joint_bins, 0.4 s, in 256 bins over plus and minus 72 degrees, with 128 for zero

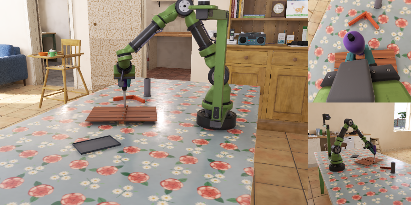R joints -5 25 15 109 -83 70 103, 450 -18 140, 33 -63 -70, -89 -45 -1, 29. Camera -163 1224 426, 33 -90 -27, -94 -35 0

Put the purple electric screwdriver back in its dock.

130 126 129 126 132 127 122 0
